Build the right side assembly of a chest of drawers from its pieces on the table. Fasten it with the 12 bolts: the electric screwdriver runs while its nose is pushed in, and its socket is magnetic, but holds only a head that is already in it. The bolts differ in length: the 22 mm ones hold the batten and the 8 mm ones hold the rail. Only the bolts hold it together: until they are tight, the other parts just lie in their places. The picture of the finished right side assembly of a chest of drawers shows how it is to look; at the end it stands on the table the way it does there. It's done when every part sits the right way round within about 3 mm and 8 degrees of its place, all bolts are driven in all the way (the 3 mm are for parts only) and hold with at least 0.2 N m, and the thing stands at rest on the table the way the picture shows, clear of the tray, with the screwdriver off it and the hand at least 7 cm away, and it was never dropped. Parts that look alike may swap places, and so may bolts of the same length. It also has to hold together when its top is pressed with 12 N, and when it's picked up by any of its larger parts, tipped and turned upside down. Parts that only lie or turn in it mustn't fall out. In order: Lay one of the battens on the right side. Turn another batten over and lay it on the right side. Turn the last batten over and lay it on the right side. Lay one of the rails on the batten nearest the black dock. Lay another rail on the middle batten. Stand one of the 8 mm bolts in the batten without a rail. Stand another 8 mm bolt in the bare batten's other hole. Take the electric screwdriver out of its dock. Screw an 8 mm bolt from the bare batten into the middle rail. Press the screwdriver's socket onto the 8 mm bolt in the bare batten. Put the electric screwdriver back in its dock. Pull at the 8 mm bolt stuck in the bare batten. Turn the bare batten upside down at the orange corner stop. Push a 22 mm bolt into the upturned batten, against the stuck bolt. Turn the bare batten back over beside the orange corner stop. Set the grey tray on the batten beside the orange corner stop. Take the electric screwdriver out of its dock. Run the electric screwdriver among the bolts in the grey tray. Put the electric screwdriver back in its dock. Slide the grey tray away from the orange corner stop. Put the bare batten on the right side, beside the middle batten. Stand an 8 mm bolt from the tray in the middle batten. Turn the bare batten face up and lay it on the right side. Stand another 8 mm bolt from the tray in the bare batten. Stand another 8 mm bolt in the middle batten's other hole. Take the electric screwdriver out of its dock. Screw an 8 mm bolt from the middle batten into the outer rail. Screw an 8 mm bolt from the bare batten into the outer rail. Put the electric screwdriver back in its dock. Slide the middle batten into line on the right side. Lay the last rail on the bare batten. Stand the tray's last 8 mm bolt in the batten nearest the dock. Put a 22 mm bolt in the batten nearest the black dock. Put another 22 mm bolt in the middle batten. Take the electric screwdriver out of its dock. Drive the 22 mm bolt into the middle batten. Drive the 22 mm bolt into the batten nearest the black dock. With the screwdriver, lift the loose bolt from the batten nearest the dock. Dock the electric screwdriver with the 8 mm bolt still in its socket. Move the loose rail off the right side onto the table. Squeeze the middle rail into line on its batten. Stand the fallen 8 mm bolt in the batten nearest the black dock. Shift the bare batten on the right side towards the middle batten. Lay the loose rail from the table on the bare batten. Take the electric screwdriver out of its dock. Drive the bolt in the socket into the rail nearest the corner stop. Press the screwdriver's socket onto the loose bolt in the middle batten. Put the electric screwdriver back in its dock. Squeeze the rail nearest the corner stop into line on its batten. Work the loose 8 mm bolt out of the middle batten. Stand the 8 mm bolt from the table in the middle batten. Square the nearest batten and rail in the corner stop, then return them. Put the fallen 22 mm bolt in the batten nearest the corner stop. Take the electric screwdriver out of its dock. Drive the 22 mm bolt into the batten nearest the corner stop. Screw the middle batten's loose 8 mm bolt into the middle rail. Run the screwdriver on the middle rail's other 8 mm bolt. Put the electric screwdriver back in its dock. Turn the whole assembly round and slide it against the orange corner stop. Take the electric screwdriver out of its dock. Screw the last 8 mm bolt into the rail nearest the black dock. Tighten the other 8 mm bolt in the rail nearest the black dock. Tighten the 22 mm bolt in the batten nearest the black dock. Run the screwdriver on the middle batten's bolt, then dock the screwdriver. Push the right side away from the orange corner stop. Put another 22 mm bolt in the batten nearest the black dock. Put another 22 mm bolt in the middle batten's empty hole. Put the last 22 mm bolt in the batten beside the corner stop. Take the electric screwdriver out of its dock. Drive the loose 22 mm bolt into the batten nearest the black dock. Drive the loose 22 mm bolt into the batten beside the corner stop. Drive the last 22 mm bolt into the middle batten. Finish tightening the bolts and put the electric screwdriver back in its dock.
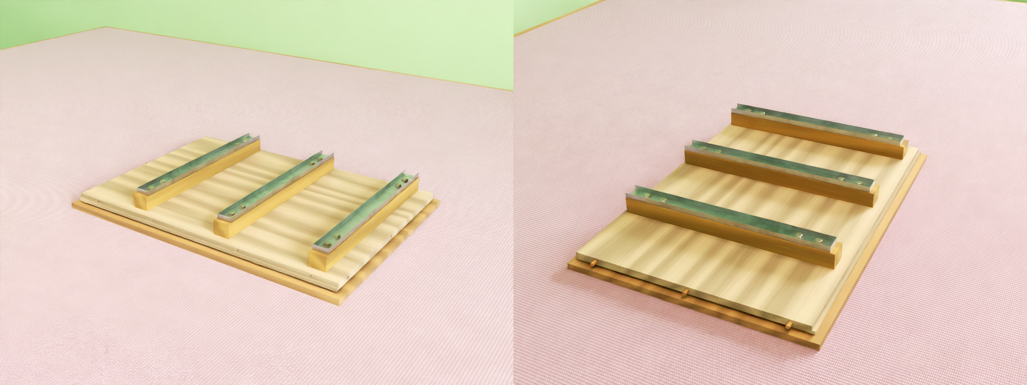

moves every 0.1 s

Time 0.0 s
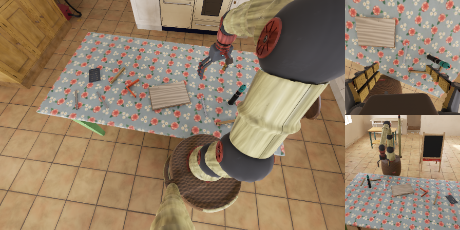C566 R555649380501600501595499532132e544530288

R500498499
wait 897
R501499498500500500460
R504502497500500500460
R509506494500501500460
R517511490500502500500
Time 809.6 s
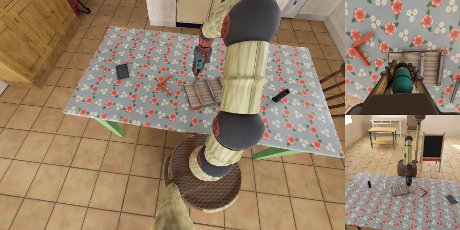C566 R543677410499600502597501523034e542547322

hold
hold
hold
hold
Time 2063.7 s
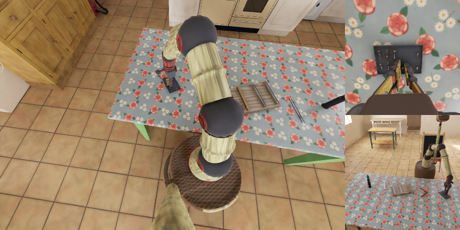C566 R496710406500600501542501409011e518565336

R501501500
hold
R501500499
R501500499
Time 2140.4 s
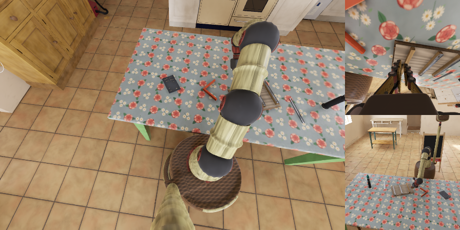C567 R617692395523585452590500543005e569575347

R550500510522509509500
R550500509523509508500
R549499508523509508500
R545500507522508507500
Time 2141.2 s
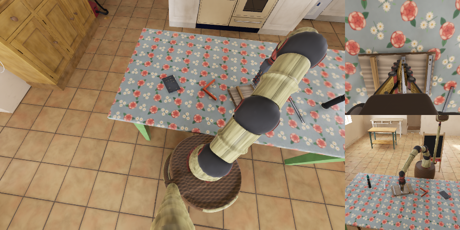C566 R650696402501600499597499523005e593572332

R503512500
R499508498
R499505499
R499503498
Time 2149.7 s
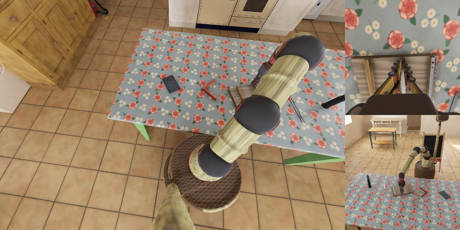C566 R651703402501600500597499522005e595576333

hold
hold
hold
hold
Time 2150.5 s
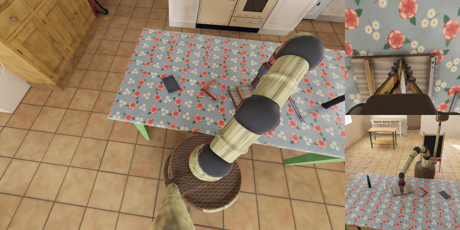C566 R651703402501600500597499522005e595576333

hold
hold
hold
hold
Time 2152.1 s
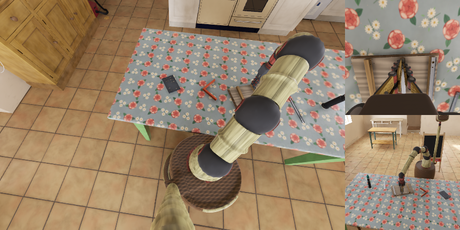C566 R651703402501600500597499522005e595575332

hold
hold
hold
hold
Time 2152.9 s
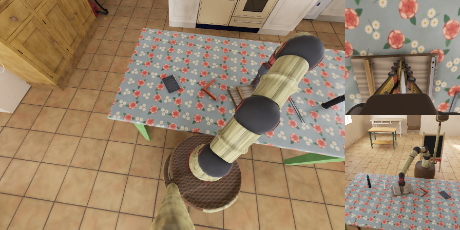C566 R651703402501600500597499522005e595576333

hold
hold
hold
hold
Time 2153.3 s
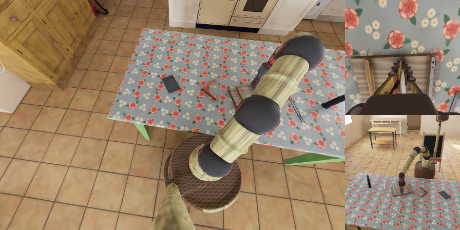C566 R651703402501600500597499522005e595576333

hold
hold
hold
hold
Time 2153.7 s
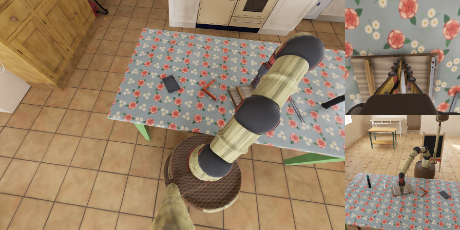C566 R651703402501600500597499522005e595576333

hold
hold
hold
hold
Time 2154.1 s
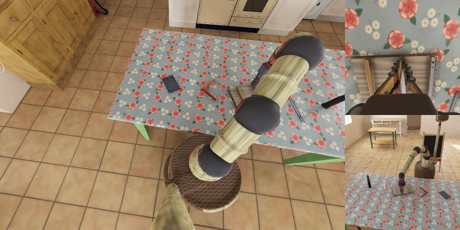C566 R651703402501600500597499522005e595576333

hold
hold
hold
hold
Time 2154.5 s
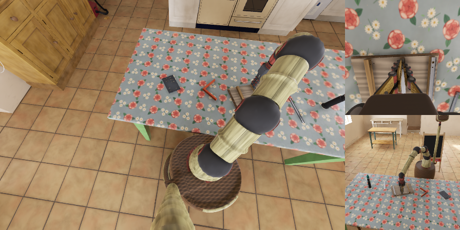C566 R651703402501600500597499522005e595576333

hold
hold
hold
hold
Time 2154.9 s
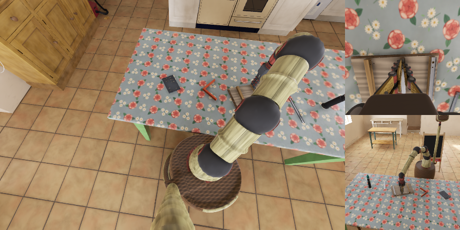C566 R651703402501600500597499522005e595576333

hold
hold
hold
R500498499
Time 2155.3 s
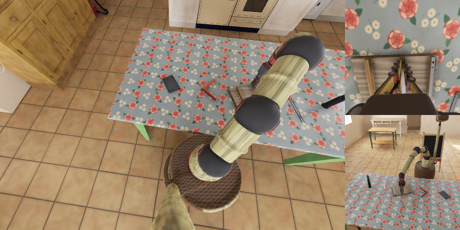C566 R651703402501600500597499522005e595576333

R500497498
hold
hold
R500499499
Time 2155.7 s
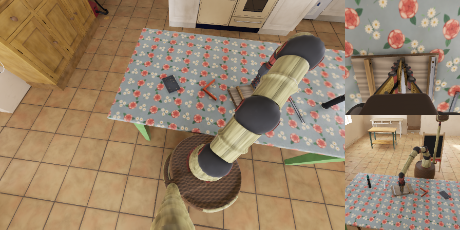C566 R651702402501600500597499522005e595575332

hold
R499499499
R499499499
hold
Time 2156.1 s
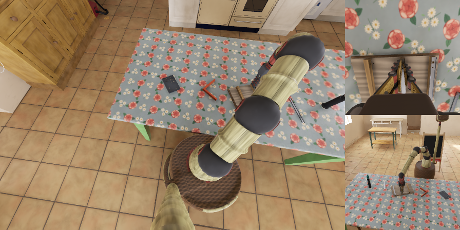C566 R651703402501600500597499522005e596576332

hold
hold
hold
hold
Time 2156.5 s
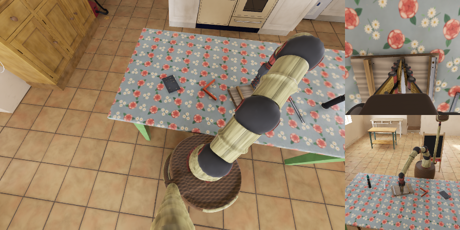C566 R651703402501600500597499522005e596576333

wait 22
R499498499500500500503
hold
hold
R499497499
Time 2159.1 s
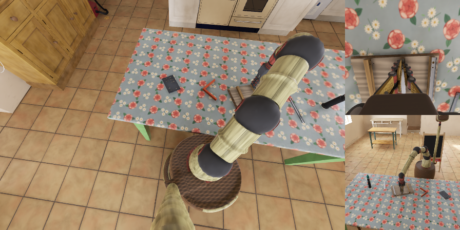C566 R651703402501600500597499522005e596576333

R499495499
R499493499
R500492498
R500494498
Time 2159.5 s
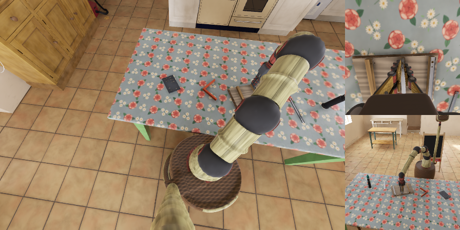C566 R651701402501600500597499522008e595575332

R500495499
hold
hold
hold
hold
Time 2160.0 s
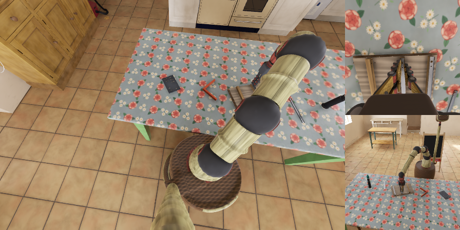C566 R651700402501600500597499522008e595574332

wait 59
R499497498
R500494499
R499491499
R498486497
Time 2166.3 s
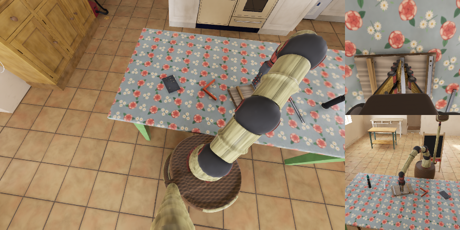C566 R651698402501600500597499522008e595574332

R495483494501500500537
R489481488
R481483481500501500500
R475486475
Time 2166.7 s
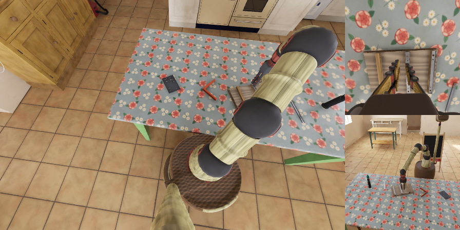C566 R645692396501600501598499522021e591566327

R471490470
R468494467499501501500
R468496467
R472499470500501500500
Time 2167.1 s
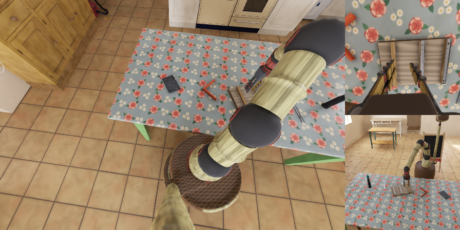C566 R633690383501600501598499521045e583556318

R476503475
R483505483
R490506490499501501500
R496505495
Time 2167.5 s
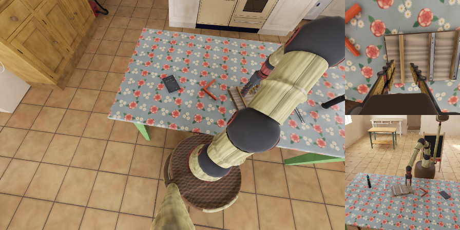C566 R627693377501600501598499519045e580553315

R498504498
hold
hold
hold
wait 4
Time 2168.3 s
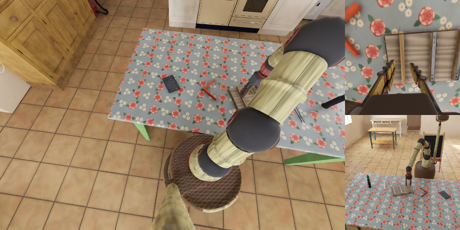C566 R626694377501600501598499519045e580553315

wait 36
R500498498500500500488
R500500499
R499504499
R498508500
R498512500
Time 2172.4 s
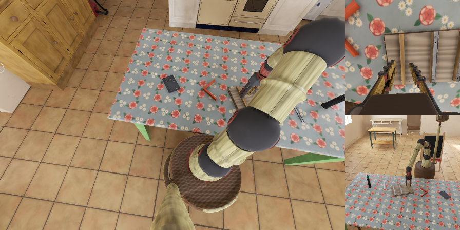C566 R626696377501600500598499519038e580554316

R499514500500500500488
R500516499
R500514499
R500511498
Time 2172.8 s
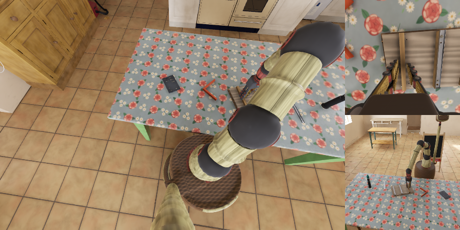C566 R626703377500600500598500519026e582558319

R500505499
R500503499
hold
hold
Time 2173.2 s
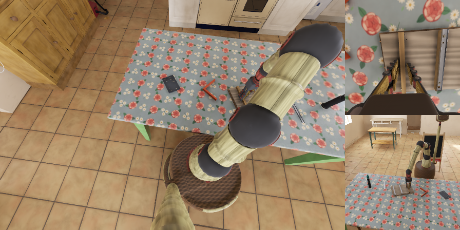C566 R626706377501600500598499519026e583559320

hold
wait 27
R500499499501500500474
hold
R499498499
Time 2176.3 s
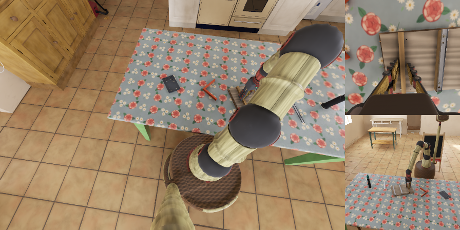C566 R627706377500600501598499519026e583559320

hold
hold
hold
hold
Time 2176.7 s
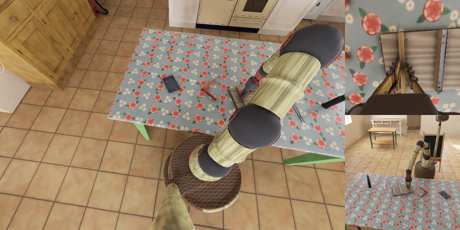C566 R626706377501600501598499519014e583559320

hold
hold
hold
hold
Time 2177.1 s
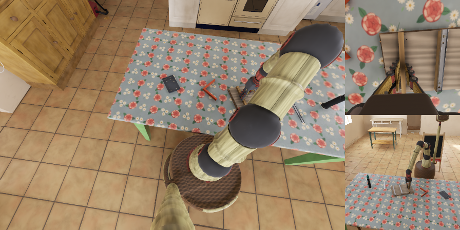C566 R626706377501600501598499519014e583559320

hold
hold
hold
hold
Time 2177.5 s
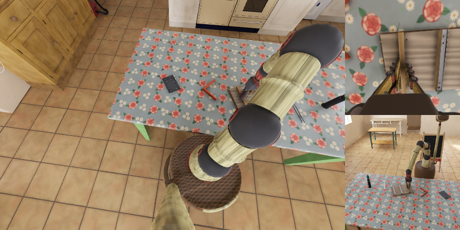C566 R626706377501600501598499519014e583559320

R499496499
R499493499
R498487499
R497482500499500501500
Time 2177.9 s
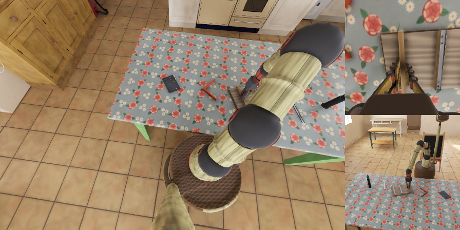C566 R626704377501600501598499519014e582558319

R491480503498500506500
R484480506498500511500
R474484509497500516500
R465488512496501522500
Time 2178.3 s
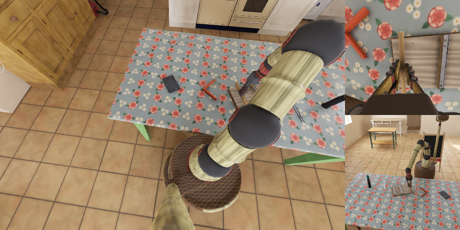C566 R620696380487599498597513519014e582557319

R458493515495501526500
R455495517496501529500
R454496517496501530500
R455496517496501530500
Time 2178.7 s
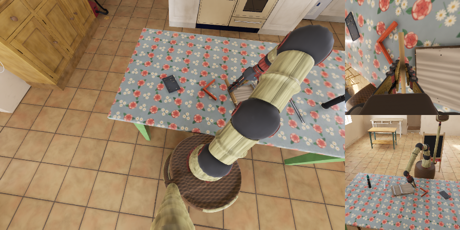C566 R601695387451587491585550515014e588566328

R455498516496501529500
R455500516496502529500
R460504514496502525500
R467508510497501521500
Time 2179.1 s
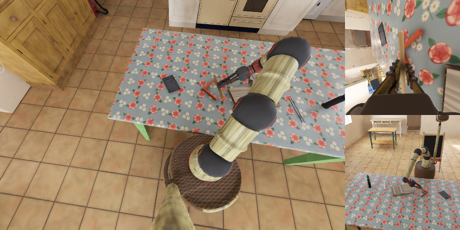C566 R583695393422561486560579510014e593582339

R476513506498501515500
R485517503499501509500
R493517501500501504500
R497515499
